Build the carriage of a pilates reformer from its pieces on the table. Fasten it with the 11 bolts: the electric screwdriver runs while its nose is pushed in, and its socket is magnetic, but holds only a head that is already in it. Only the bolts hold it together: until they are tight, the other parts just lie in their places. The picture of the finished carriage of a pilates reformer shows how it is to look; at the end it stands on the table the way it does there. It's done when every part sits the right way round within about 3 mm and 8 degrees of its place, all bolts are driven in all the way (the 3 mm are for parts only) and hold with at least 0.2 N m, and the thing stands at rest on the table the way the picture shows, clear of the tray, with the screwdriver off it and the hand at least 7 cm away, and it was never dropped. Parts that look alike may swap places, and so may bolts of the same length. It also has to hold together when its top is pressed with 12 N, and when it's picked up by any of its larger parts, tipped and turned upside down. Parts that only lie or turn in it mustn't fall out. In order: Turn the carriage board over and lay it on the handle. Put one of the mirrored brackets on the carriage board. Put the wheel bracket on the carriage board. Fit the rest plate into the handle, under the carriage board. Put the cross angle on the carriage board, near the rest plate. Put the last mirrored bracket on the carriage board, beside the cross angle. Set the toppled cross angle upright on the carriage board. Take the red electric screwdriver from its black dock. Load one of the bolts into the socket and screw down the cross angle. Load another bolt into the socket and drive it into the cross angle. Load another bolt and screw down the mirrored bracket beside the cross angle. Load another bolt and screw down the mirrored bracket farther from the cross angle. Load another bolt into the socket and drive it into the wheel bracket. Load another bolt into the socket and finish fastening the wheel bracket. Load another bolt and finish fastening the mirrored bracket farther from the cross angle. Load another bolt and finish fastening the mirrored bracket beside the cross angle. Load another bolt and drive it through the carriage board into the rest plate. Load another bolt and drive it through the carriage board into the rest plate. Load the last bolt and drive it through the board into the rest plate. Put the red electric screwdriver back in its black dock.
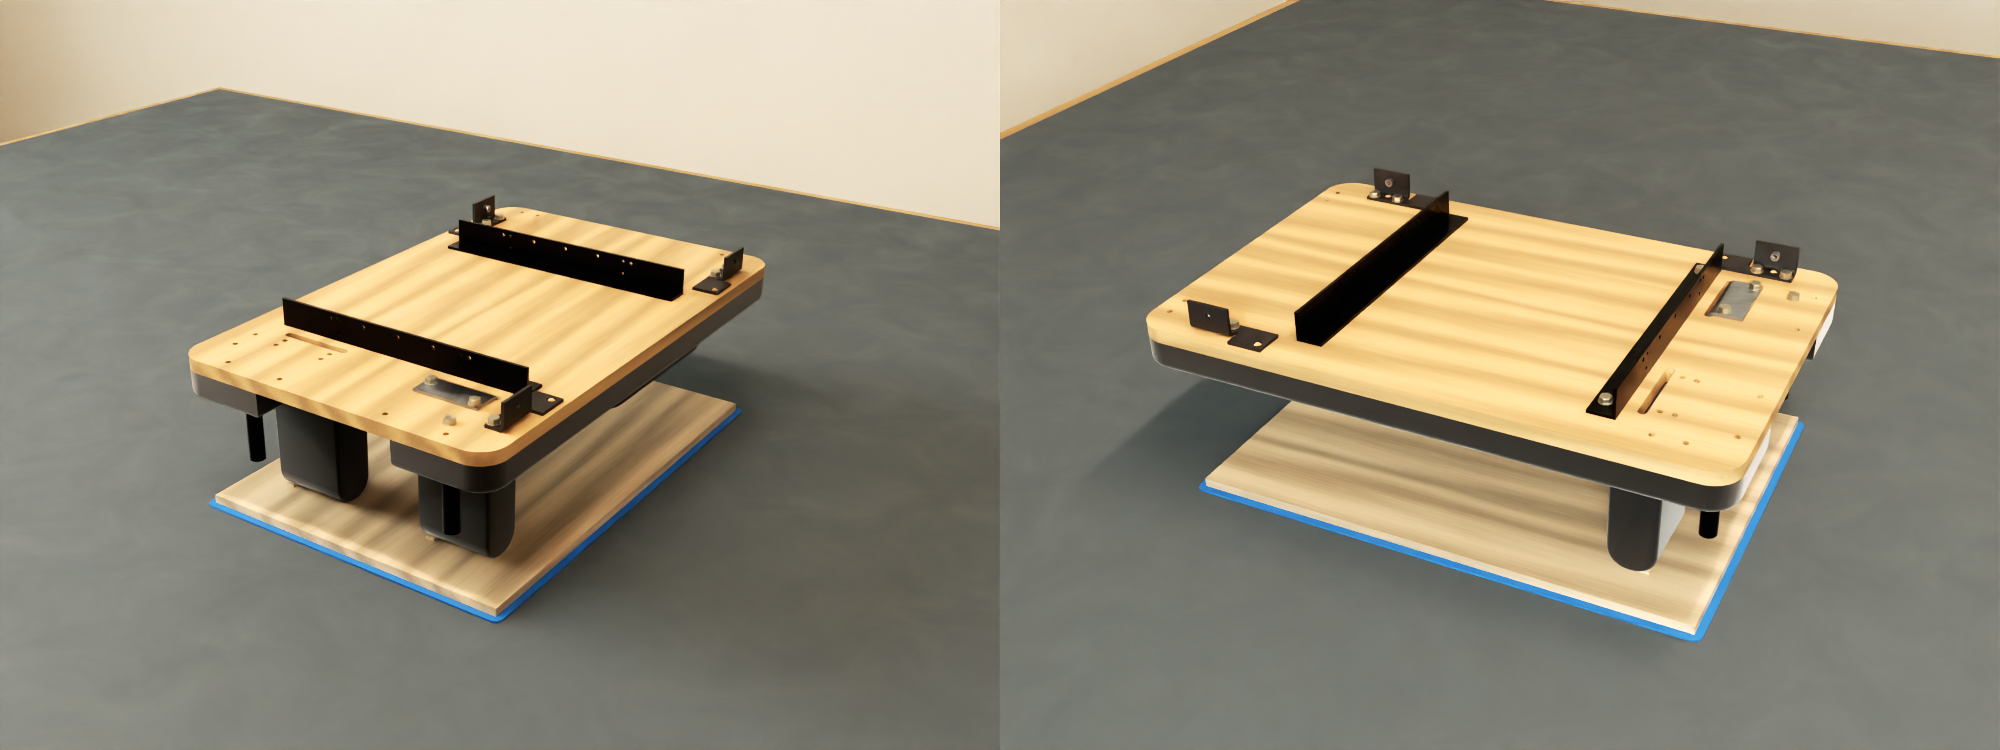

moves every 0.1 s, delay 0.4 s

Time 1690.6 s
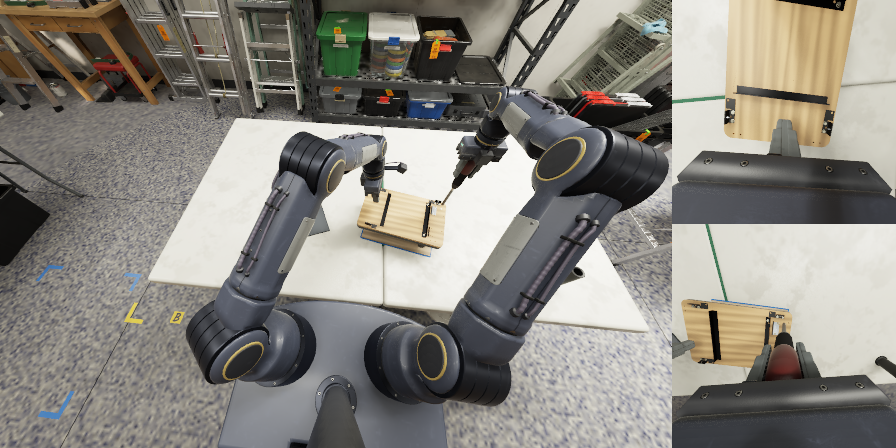C558 R599632377499600501599501490034e580553302 L536664376520598494473500404000e488568321

hold
hold
hold
hold
hold
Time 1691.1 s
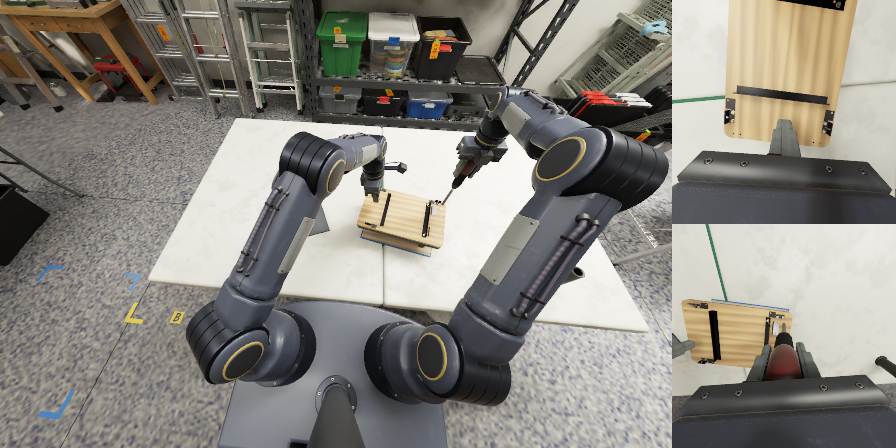C558 R599632377499600501599501490034e580553302 L536664376520598494473500404000e488568321

hold
hold
hold
hold
hold
